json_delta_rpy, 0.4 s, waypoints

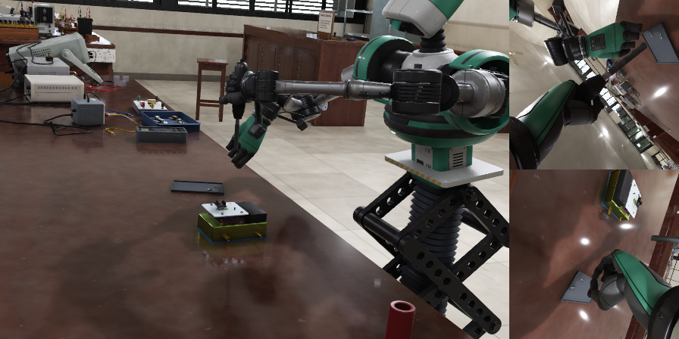R 499 -207 93, 25 -58 -78, 53 75 -39, 0, tips 17 40 107, 19 52 107, 7 44 70, -10 41 62, -22 40 56. L 596 -126 300, 64 -76 -10, 77 63 15, 0, tips 35 -64 103, 20 -39 66, 5 -38 66, -10 -34 62, -22 -32 59. Base. Camera 1105 1400 540, -37 -89 -26, -93 36 8

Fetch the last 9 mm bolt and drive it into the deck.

{"right": {"position": {"x": 36.5, "y": -43.4, "z": -29.0}, "rotation": {"roll": 20.2, "pitch": 14.5, "yaw": 7.2}, "thumb": {"thumb_x": 0.1, "thumb_y": 1.6, "thumb_z": -0.4}, "index": {"index_x": 0.0, "index_y": -1.3, "index_z": -0.8}, "middle": {"middle_x": -0.1, "middle_y": 0.1, "middle_z": 0.2}, "little": {"little_x": 0.2, "little_y": 0.0, "little_z": 0.1}}, "left": {"position": {"x": -0.4, "y": 0.0, "z": 0.6}, "rotation": {"roll": 0.2, "pitch": 0.2, "yaw": 0.0}, "thumb": {"thumb_x": -0.4, "thumb_y": -1.0, "thumb_z": -0.6}, "index": {"index_x": 0.0, "index_y": -6.0, "index_z": -8.9}, "middle": {"middle_x": 0.0, "middle_y": -7.0, "middle_z": -7.0}, "ring": {"ring_x": -1.0, "ring_y": -7.1, "ring_z": -7.9}, "little": {"little_x": 0.0, "little_y": -9.2, "little_z": -11.7}}, "base": {"forward": -0.1, "left": 0.0, "turn_left": 0.0}}
